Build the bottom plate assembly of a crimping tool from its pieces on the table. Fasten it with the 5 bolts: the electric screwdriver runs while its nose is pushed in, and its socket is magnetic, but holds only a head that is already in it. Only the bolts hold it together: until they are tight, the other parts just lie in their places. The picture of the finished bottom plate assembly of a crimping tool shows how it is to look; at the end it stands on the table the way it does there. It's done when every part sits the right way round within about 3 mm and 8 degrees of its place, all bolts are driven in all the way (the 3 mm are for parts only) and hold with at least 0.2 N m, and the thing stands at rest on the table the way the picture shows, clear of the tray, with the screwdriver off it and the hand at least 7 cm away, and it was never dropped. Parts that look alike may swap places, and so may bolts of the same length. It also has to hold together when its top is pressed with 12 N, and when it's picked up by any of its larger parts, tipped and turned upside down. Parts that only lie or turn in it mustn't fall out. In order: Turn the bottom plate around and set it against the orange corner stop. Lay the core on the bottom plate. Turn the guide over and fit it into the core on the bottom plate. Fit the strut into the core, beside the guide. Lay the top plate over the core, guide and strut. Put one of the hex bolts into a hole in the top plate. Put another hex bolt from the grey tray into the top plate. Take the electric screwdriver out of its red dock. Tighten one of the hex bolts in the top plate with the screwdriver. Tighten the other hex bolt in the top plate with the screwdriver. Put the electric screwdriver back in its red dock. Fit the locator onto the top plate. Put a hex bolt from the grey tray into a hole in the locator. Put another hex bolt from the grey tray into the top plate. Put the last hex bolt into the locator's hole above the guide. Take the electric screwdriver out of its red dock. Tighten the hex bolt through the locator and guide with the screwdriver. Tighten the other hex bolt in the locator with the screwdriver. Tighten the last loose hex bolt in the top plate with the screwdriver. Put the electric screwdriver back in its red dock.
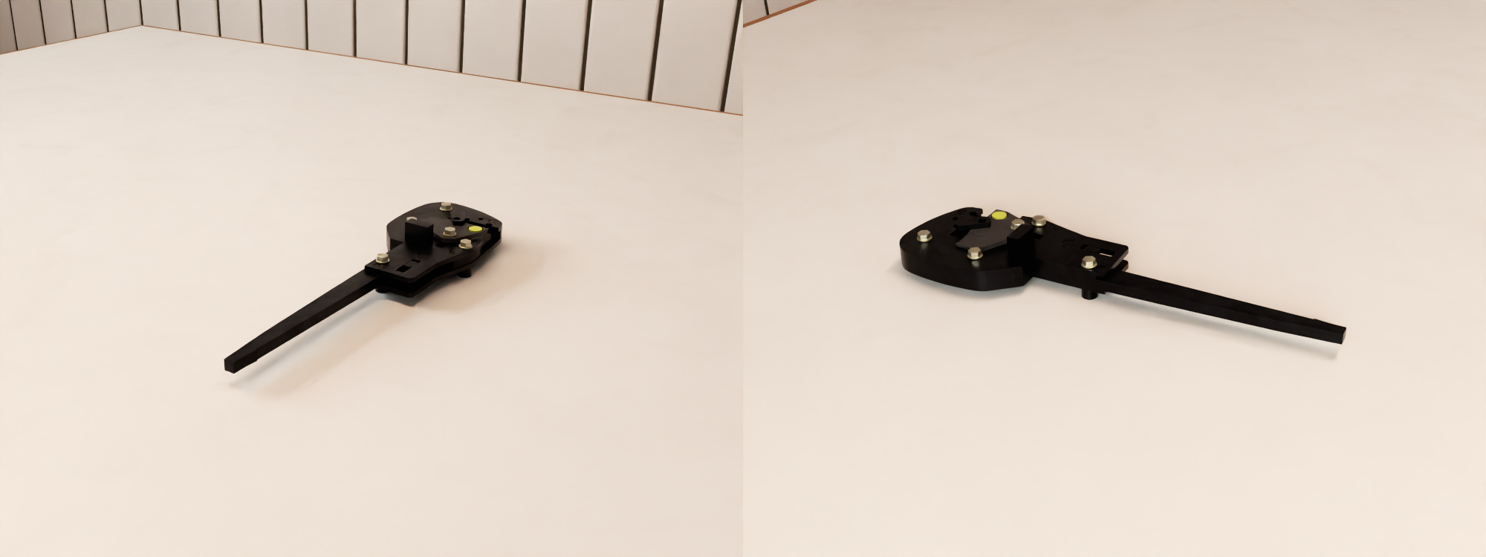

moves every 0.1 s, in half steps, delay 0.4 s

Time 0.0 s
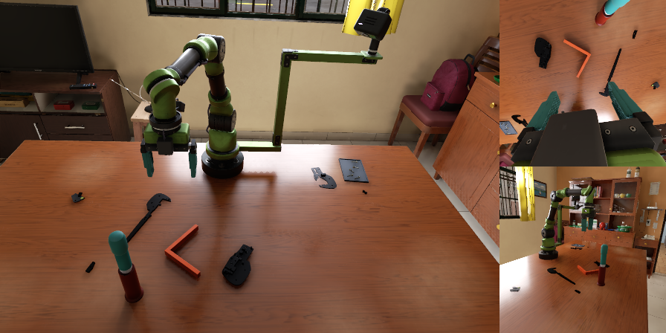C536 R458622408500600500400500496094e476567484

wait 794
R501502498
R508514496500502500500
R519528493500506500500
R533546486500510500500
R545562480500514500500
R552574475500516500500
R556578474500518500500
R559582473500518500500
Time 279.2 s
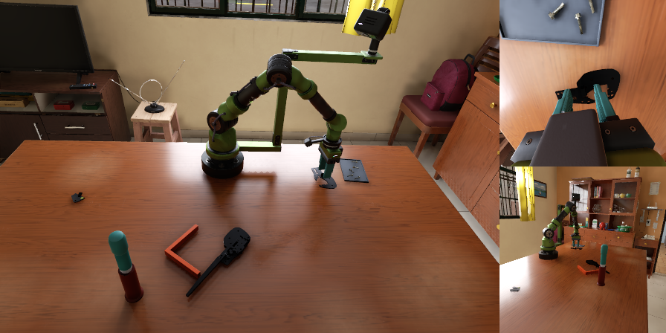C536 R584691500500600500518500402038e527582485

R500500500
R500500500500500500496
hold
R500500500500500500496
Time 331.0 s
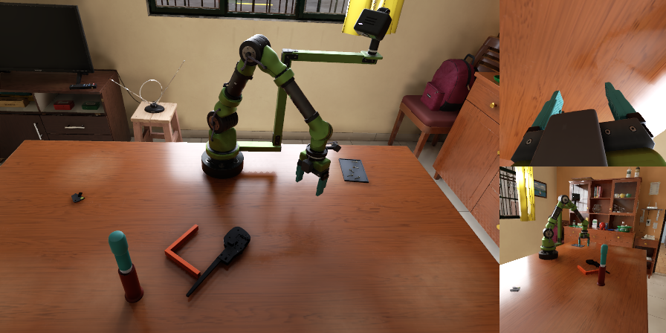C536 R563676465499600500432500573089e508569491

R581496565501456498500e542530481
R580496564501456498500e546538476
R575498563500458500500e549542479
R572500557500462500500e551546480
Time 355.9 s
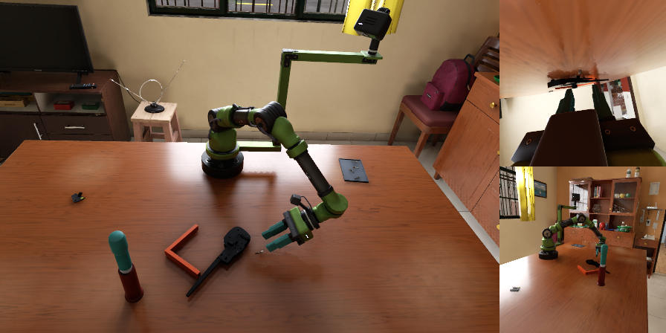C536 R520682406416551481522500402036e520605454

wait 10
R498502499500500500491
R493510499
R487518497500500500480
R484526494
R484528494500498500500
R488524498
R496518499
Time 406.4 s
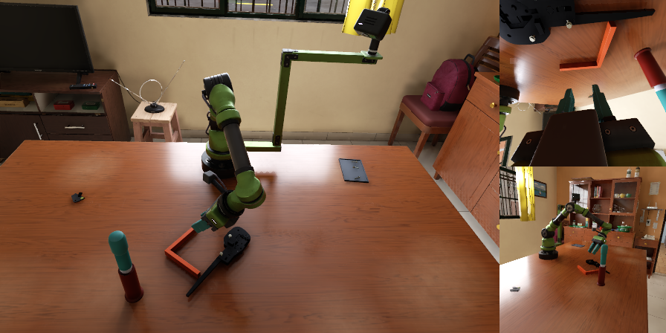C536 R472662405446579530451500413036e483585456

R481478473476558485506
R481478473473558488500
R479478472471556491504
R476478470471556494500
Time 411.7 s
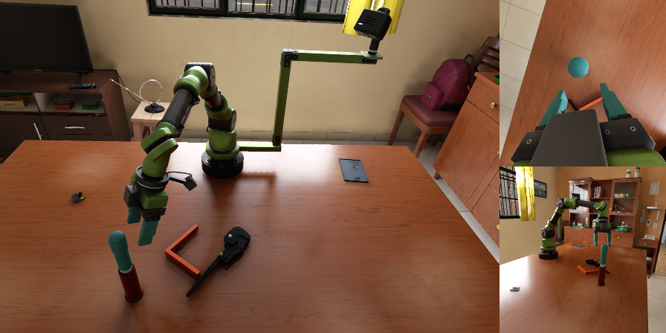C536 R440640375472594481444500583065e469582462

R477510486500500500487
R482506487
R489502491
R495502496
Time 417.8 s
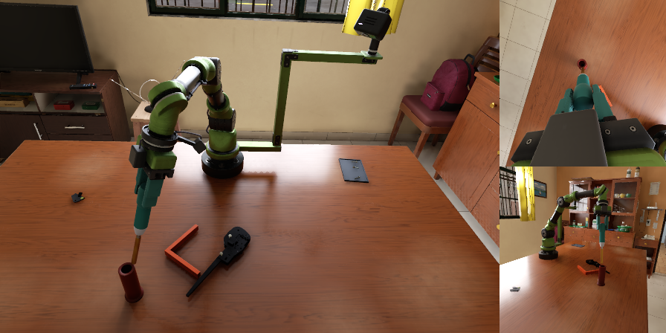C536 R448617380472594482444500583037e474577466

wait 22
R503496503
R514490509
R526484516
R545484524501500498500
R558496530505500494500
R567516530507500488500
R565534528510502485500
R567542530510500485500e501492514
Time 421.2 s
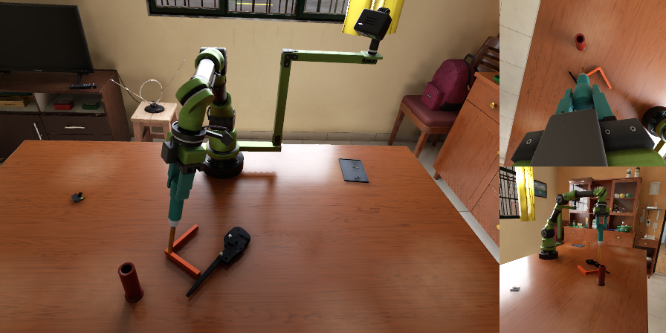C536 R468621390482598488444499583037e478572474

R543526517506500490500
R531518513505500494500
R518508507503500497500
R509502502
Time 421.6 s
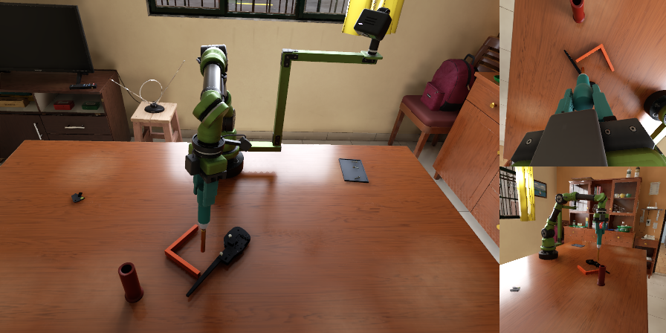C536 R480629394492600495444500583037e479572475

R502500501501500498500
R500498500
hold
hold
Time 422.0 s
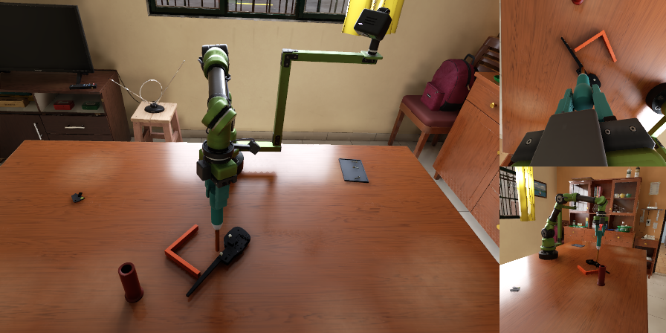C536 R486632397496600498444500583037e480571475

hold
hold
hold
hold
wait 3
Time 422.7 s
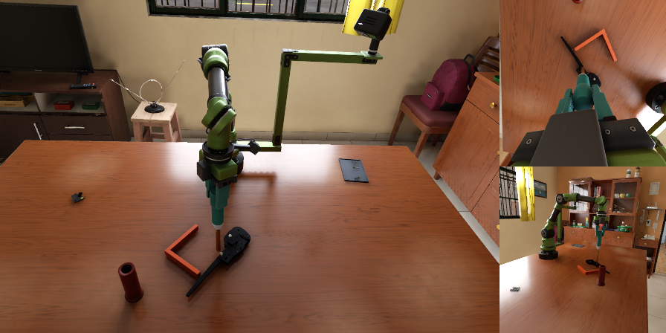C536 R486632397497600498444499583037e480571475

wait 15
R503502503
R509508508
R512512507
R509514505
R503512503
hold
hold
hold
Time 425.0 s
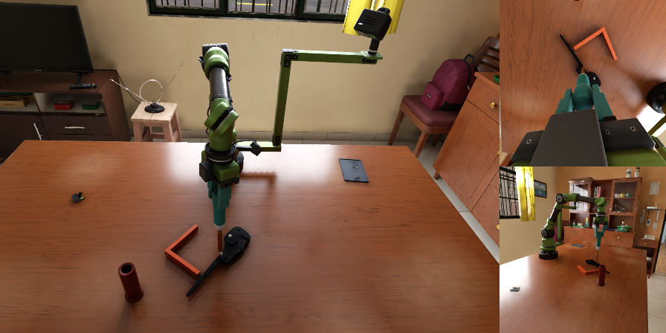C536 R487634398496600498444499583037e480571476

hold
hold
hold
hold
hold
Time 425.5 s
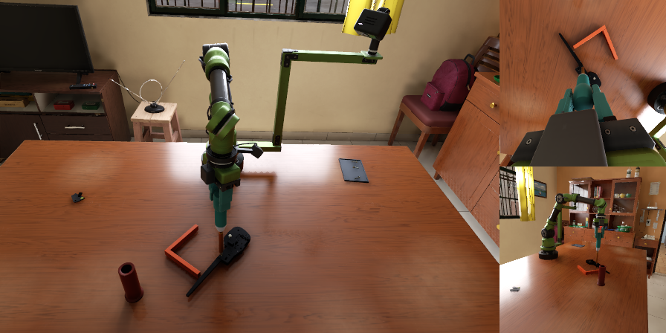C536 R487636398497600498444499583037e480571476

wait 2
R501502498
R501506498
R503506500
R500504500
R500504500
R500506500
hold
R500506500
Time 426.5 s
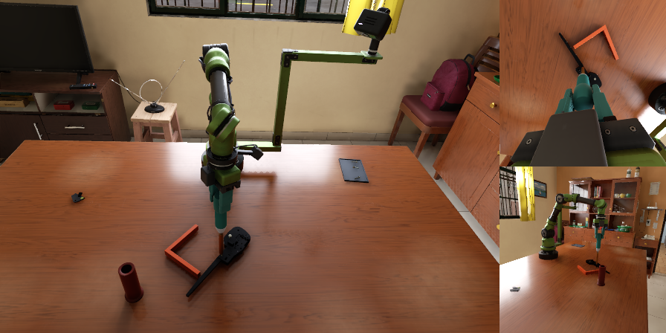C536 R488637398497600498444499583037e480571475

R500508500
hold
hold
R502506501
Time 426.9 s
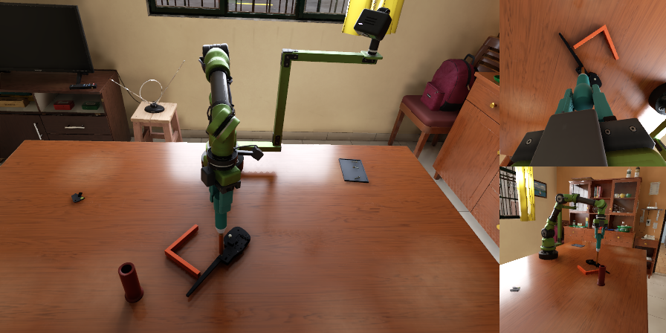C536 R488637398496600498444499583037e480571475

R500504500499500502500
R502506501
hold
R500506500
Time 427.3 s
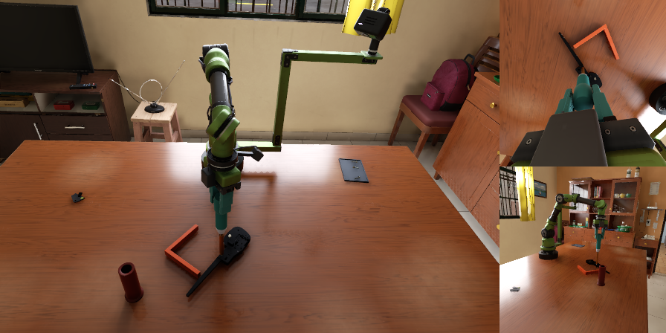C536 R488638398497600499444499583037e480571475

R500508500
hold
R500506500
hold
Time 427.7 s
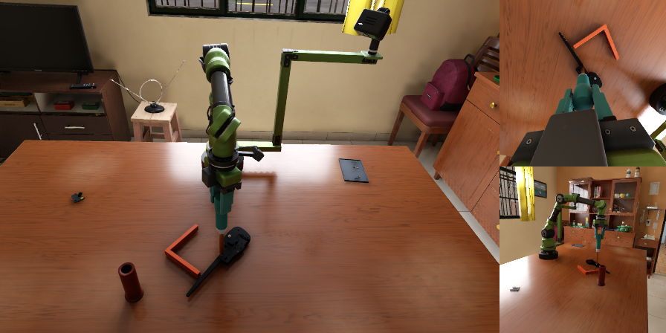C536 R488638398496600498444499583037e480571476

R500506500
hold
R500508500
hold
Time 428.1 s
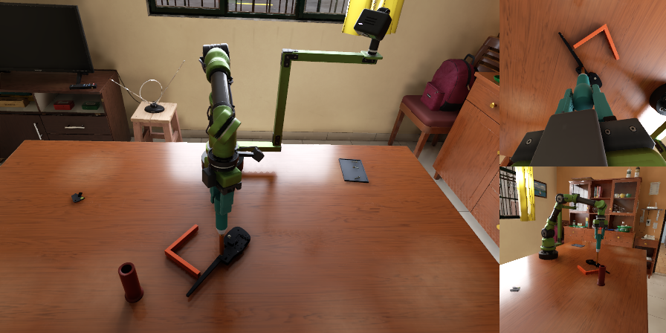C536 R488638398496600498444499583037e480571475

hold
hold
hold
hold
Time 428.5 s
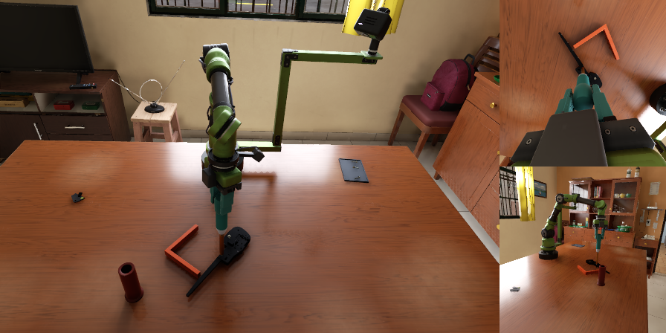C536 R488639398496600498444499583037e480571475

hold
hold
R500508500
hold
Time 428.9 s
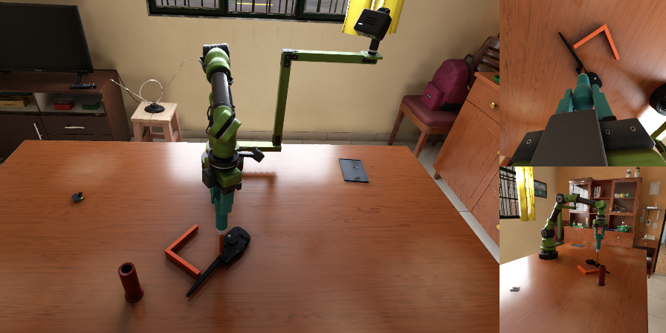C536 R488639398496600498444499583037e480571475

R500506500
hold
R500506500
hold
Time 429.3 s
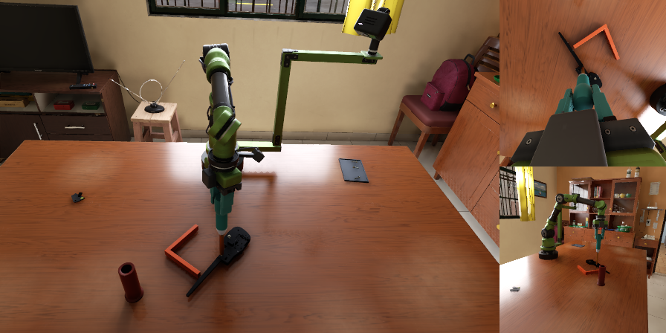C536 R488639398496600498444499583037e480571475

hold
R500508500
hold
hold
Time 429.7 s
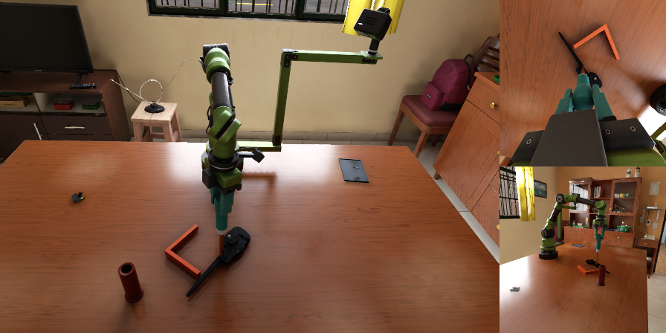C536 R488639398496600498444499583037e480571475

hold
hold
hold
hold
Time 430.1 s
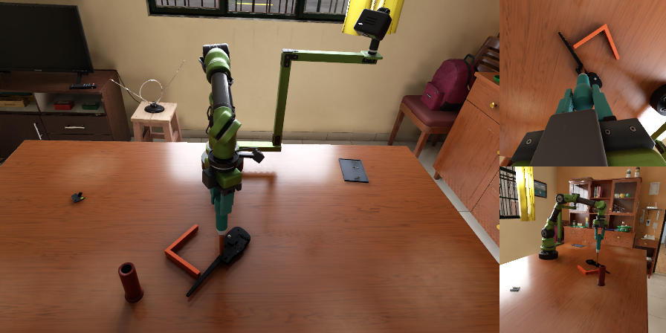C536 R488639398496600498444499583037e480571475

hold
R500508500
hold
hold
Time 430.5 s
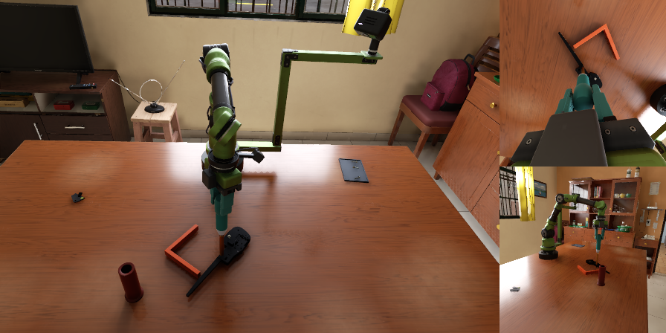C536 R488639398496600498444499583037e480571475

hold
hold
hold
R500508500
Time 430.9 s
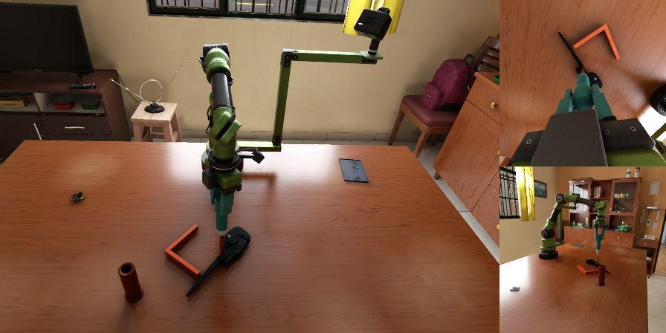C536 R488640398496600498444499583037e480571475

hold
hold
hold
hold
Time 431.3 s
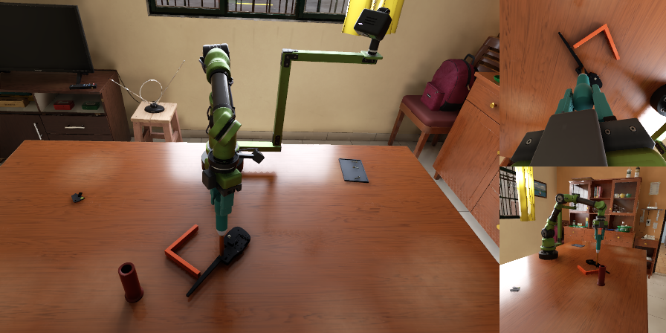C536 R488640398496600498444499583037e480571475

hold
hold
hold
hold
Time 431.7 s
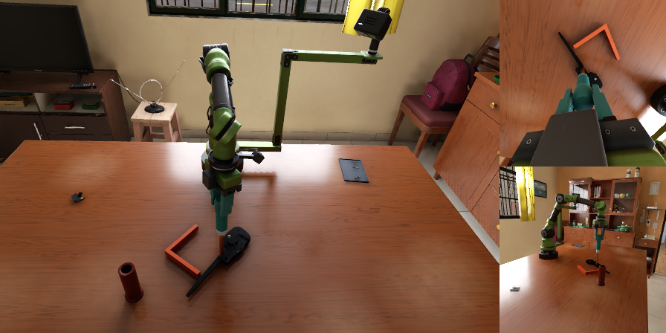C536 R488640398496600498444499583037e480571475

Re544498503
hold
hold
R500506500
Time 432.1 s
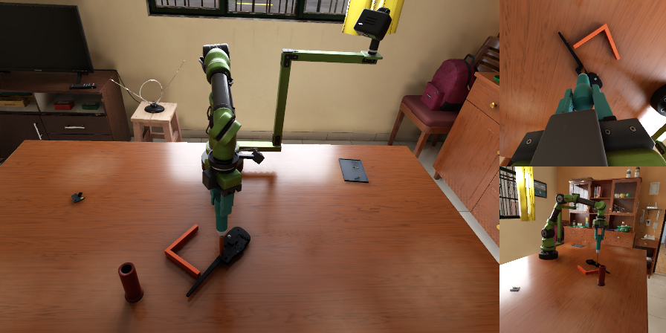C536 R488640398496600498444499583037e480571475

R498508499
R500508500
R500508500
hold
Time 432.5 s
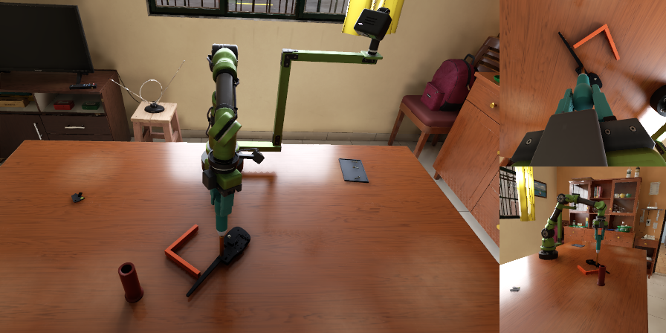C536 R488640398496600498444499583037e486571476

hold
hold
R500508500
hold
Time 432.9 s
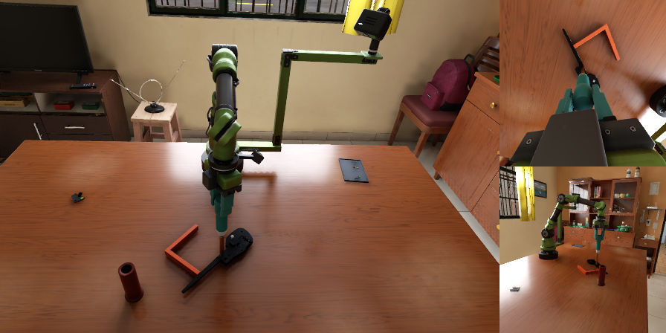C536 R488640398496600498444499583037e486571476

hold
hold
hold
hold
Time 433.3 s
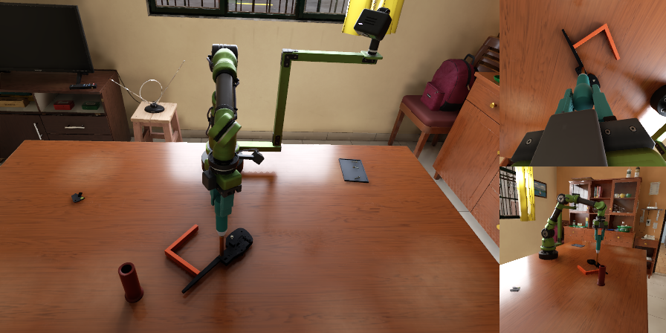C536 R488640398496600498444499583037e486571476

hold
hold
hold
hold
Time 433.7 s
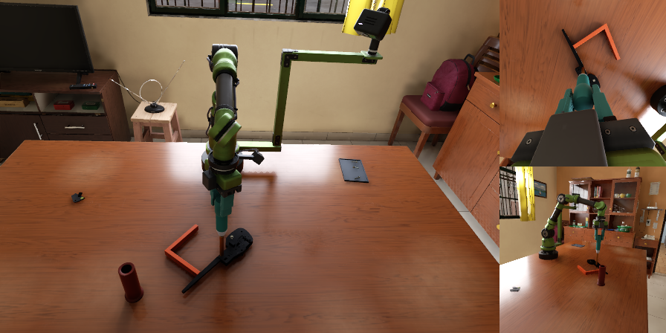C536 R488640398496600498444499583037e486571476

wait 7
R497504500498500499500
R497502500498498499500
R497500500
R498500499497494500500
R498500499497490500500
R498500499499498502500
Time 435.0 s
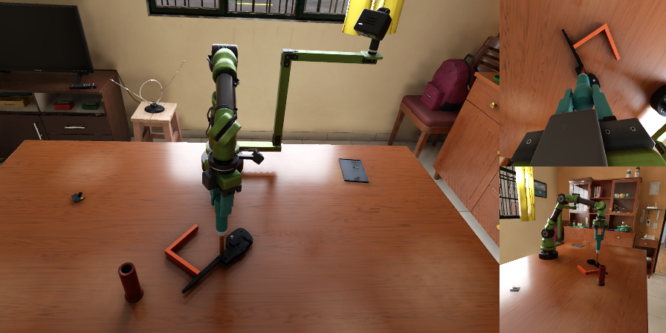C536 R488640398496600498444499583037e486571476

R498500499499512502500
R498500499499508502500
R498498499499492502500
R498498499499494502500
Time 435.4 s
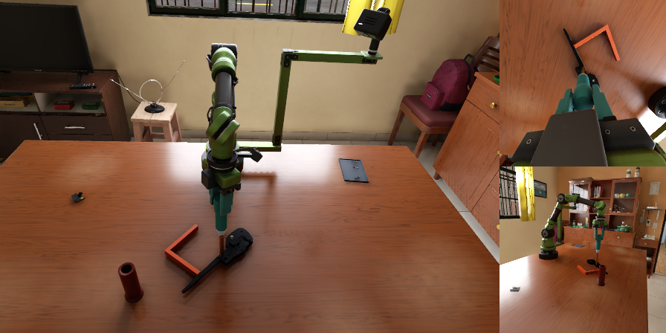C536 R488640398497600498441500580037e486571476

R498496499499508502500
R500496500499506502500
R498496499499492502500
R498494499499494502500
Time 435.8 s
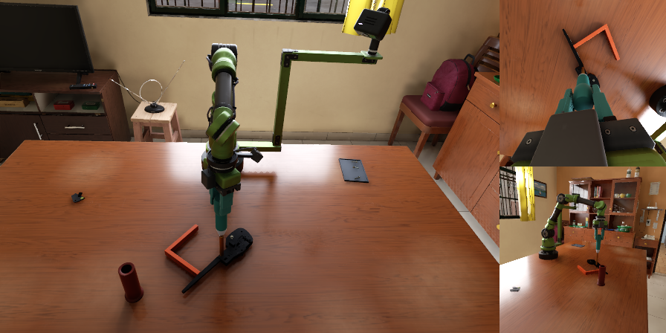C536 R488640398497600498442500581037e486571476

R498494499499508502500
R500492500499506502500
R500492500499492502500
R498494499499494502500
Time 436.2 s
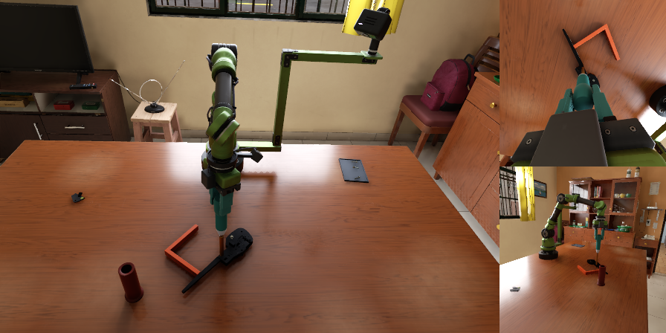C536 R488640398497600498441500581037e485571476

R498496499499508502500
R500496500500506500500
R502496501500492500500
R500496500500494500500
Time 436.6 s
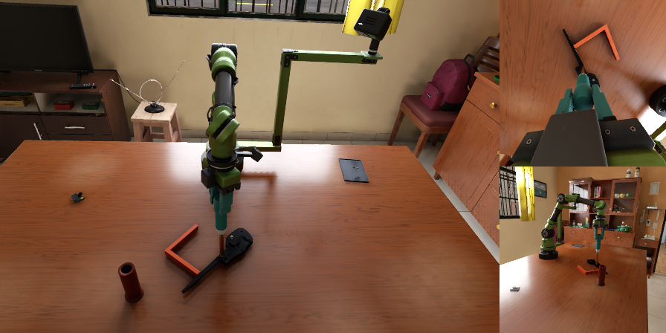C536 R488639398497600498441500581037e486571476

R500496500500508500500
R500496500501514498500
hold
R500498500500502500500
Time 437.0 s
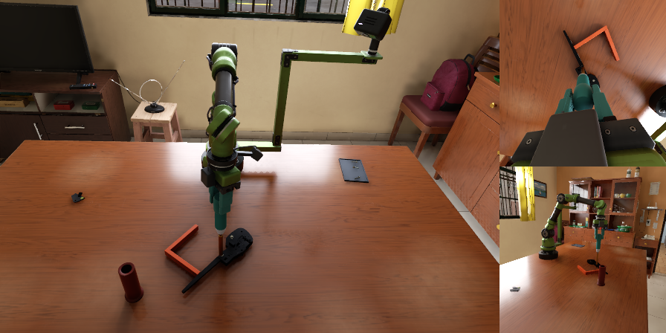C536 R488638398496600497442500581037e486571477

hold
hold
hold
hold
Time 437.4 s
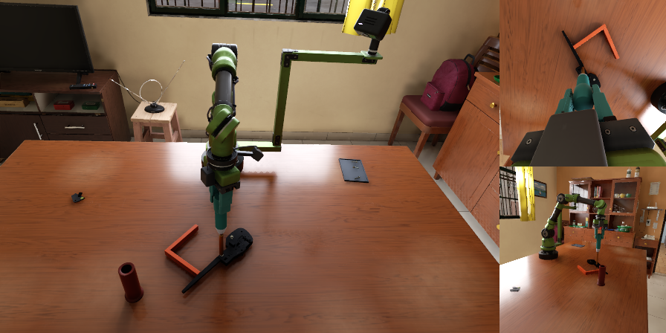C536 R488638398497600498447500585037e486571476

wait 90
R500496500
R500484503
R502470507
R508472525
R517482545
R520490554
R519494552
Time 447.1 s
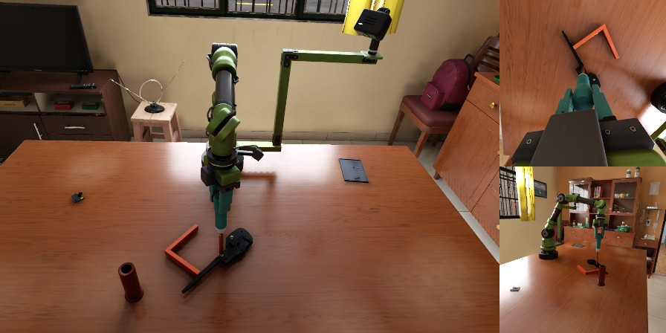C536 R488636398497600498447500585037e486570477

R514498540
R509498526
R505498512
hold
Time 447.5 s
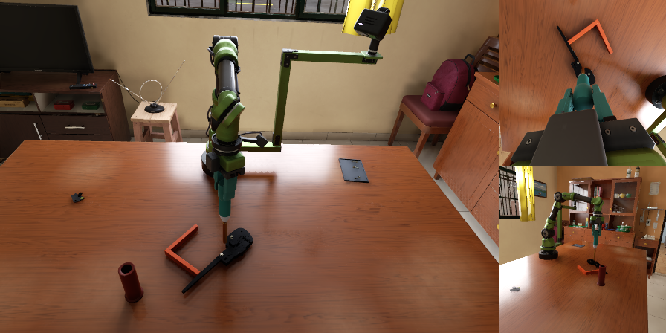C536 R491633408496600497447500585037e486566487

hold
R500498500
hold
hold
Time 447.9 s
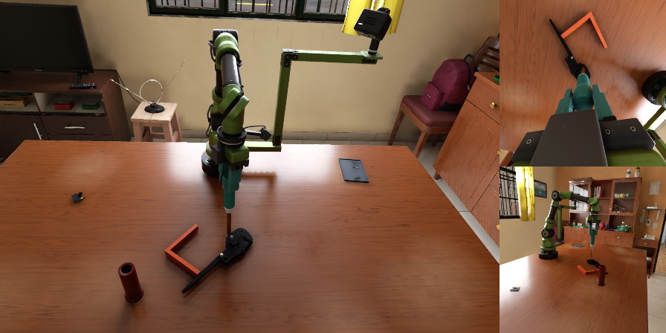C536 R493633412497600498447500585037e486565490

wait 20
R506502502
R512510507
R512514507
R506514505
R503508503
R502504501
hold
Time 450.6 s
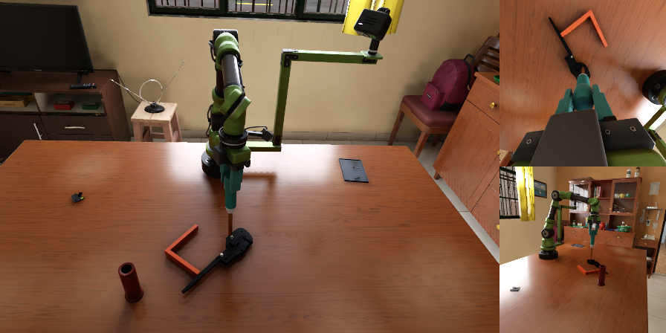C536 R494634413497600498447500585037e486565491

hold
hold
hold
hold
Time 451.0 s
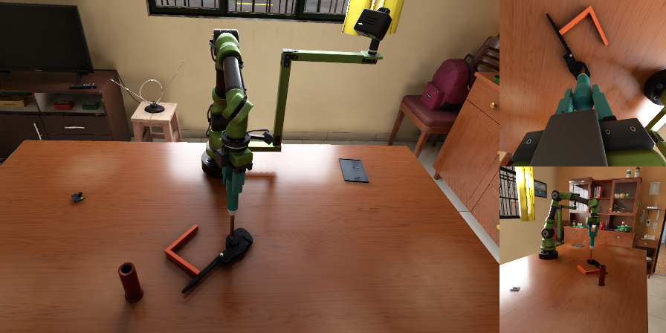C536 R495636414497600498447500585037e486565491

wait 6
R500502500
R500506500
hold
R500502500
R500504500
R500506500
hold
